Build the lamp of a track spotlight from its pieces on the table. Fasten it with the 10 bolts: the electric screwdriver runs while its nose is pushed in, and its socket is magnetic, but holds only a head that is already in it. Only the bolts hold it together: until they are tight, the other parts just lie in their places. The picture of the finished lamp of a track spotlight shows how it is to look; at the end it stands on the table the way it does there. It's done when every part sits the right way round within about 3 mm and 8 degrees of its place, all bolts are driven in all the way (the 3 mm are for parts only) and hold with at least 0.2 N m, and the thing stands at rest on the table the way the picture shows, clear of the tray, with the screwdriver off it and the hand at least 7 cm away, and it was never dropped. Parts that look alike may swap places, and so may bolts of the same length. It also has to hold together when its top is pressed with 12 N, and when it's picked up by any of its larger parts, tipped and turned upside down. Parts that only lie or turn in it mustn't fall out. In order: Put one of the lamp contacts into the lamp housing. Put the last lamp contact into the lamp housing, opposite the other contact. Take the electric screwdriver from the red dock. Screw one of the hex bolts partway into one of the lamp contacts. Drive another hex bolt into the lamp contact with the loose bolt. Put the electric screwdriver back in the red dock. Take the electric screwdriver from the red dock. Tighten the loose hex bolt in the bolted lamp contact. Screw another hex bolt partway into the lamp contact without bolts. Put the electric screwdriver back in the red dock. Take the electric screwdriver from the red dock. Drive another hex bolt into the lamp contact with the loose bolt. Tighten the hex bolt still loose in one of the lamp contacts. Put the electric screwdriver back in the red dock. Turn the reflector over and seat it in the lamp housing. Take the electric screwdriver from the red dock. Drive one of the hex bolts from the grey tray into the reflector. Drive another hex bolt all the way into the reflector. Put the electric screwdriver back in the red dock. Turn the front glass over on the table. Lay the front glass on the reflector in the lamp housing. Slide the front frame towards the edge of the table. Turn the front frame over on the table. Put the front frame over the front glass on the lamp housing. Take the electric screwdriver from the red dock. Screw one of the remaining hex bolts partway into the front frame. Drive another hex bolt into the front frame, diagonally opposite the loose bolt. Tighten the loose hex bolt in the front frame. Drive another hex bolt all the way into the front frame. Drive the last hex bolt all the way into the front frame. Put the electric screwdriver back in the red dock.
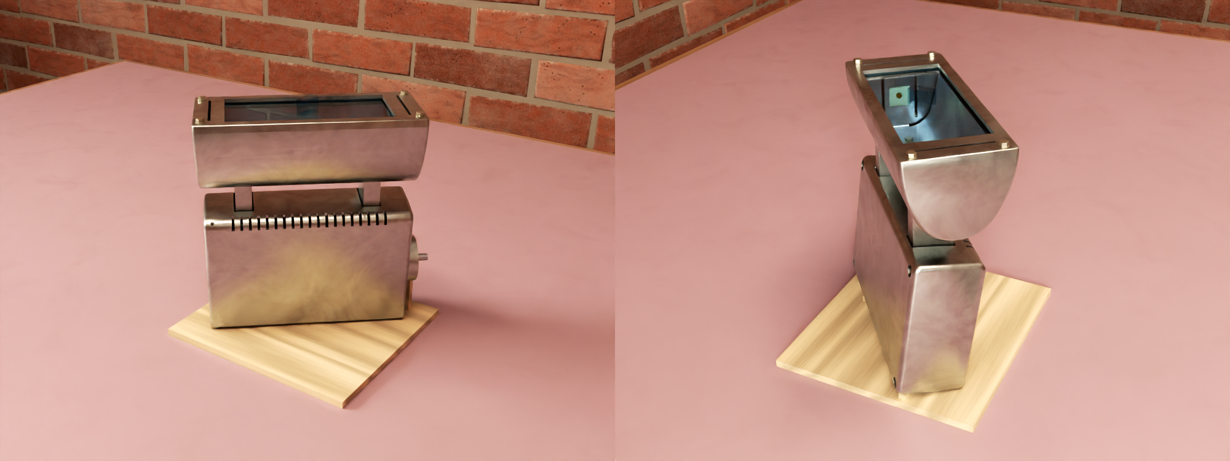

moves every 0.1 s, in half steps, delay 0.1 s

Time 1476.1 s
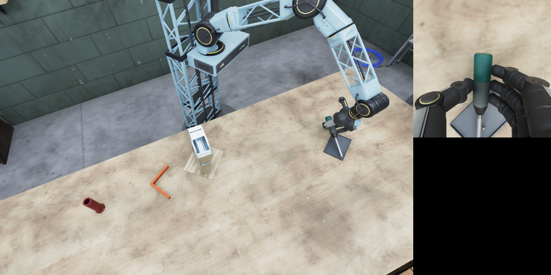C555 R645723413497594534600500509026t500474675i530523678m500523678r470523678e592591467

R535496500503528500500
R544496497503534500500
R550494495503536500500
R550494489503536497500
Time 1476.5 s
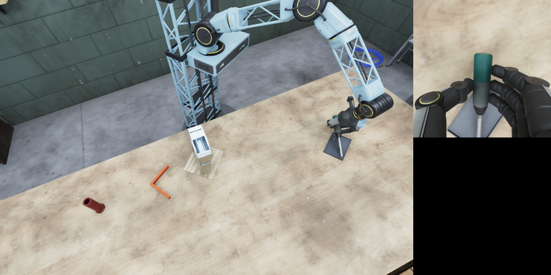C555 R654722412505593536599501485026t500474675i530523678m500523678r470523678e593595465

R541496489503530497500e506514497
R524498491501522499500
R514498492501514499500
R504498493
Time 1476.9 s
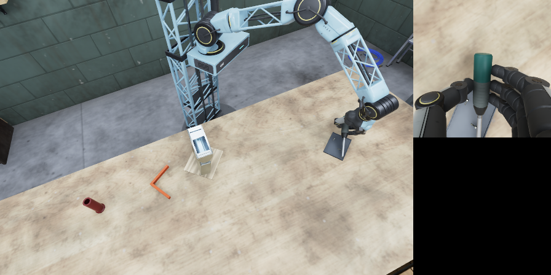C555 R661722410511593536595500468026t500474675i530523678m500523678r470523678e594597465

R503498492499504499500
R509500492499508499500
R509500492500508500500
R504500493
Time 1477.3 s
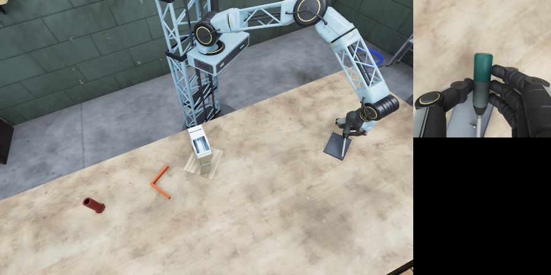C555 R663722409514593535593500464026t500474675i530523678m500523678r470522678e594598464

R502500493
hold
hold
hold
hold
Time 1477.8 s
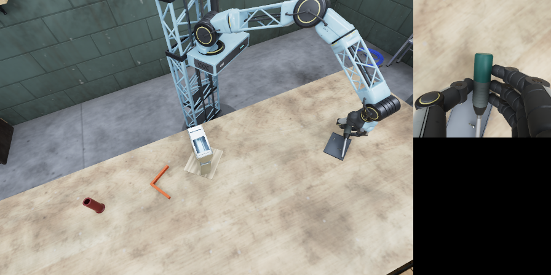C555 R663722409514593535593500463026t500474675i530523678m500523678r470522678e594599464

hold
hold
hold
hold
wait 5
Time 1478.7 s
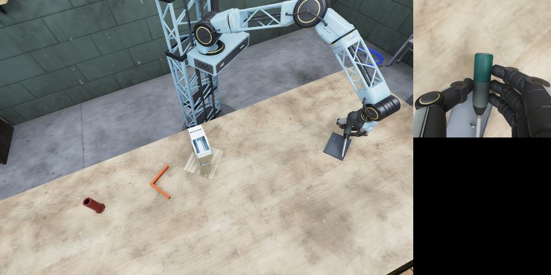C555 R663722409514593535593500463026t500474675i530523678m500523678r470522678e594599464

hold
hold
hold
hold
Ri500487496
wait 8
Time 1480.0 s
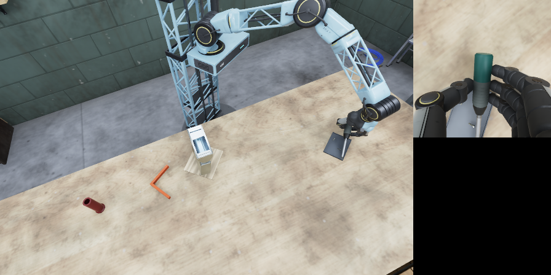C555 R663722409514593535593500463026t500474675i530523678m500523678r470522678e594599464

hold
hold
hold
hold
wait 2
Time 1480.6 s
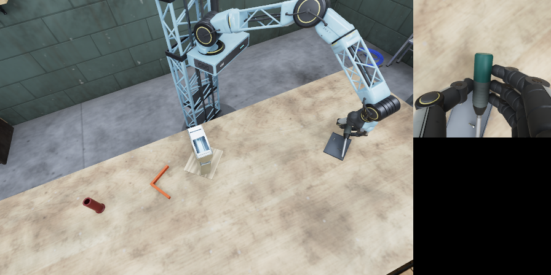C555 R663722409514593535593500463026t500474675i530523678m500523678r470522678e594599464

hold
hold
hold
hold
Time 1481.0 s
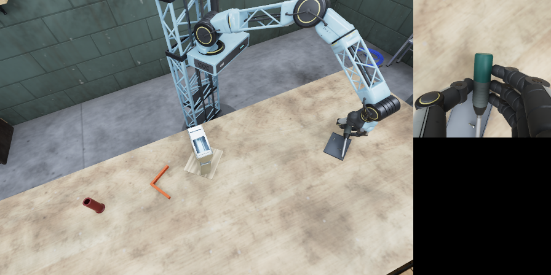C555 R663722409514593535593500463026t500474675i530523678m500523678r470522678e594599464

hold
hold
hold
hold
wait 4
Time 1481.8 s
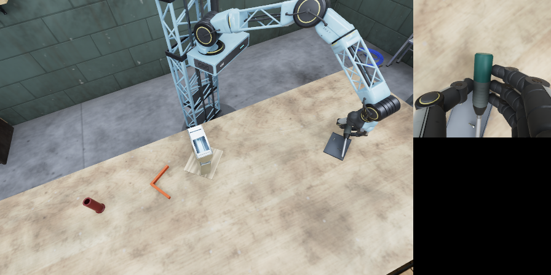C555 R663722409514593535593500463026t500474675i530523678m500523678r470522678e594599464

hold
hold
hold
hold
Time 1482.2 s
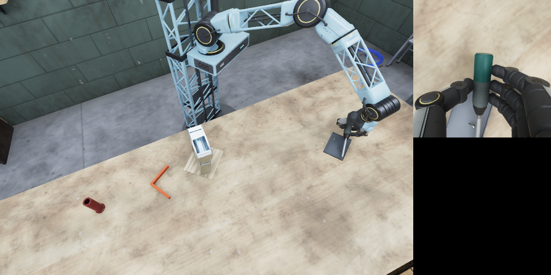C555 R663722409514593535593500463026t500474675i530523678m500523678r470522678e594599464

hold
hold
hold
hold
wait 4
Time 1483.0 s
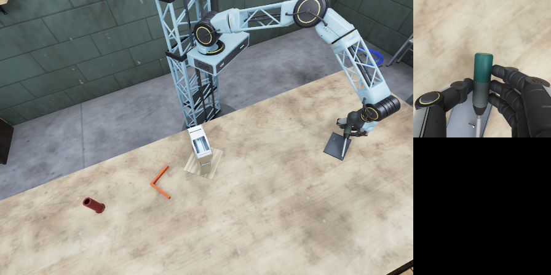C555 R663722409514593535593500463026t500474675i530523678m500523678r470522678e594599464

hold
R497500497
R496498498
R497494503
R498490507
R501486513
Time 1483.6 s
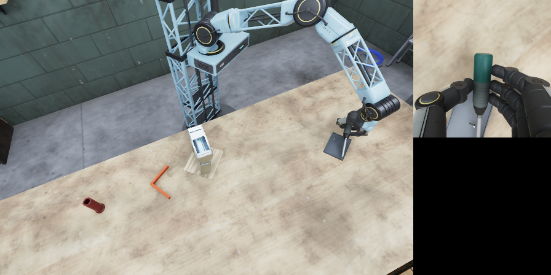C555 R663721409514593535593500463026t500474675i530523678m500523678r470522678e594597464

R501484521
R500482527500498500500
R502484531
R503486527
